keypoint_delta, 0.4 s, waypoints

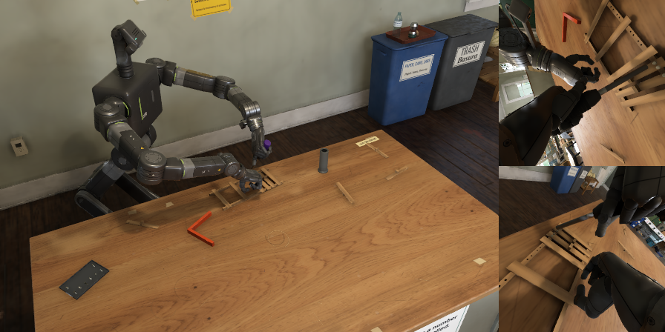R -49 1201 1445, -1 100 0, 83 0 55, 3, tips 17 34 106, 18 61 108, 6 43 74, -10 40 66, -21 39 60. L 46 1085 1515, 72 66 -19, 48 -28 83, 0, tips 64 -97 79, 21 -31 76, 5 -27 65, -11 -26 61, -29 -45 74. Base. Camera 2001, -3 59 80, 100 5 0

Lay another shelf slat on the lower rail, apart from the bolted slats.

R477500494498499495502499505t500498500i499502500m500500500r500500500l500500499 L500499500499501500499501500t500501501i500500497m500499497r500498498l500500500 B500500500
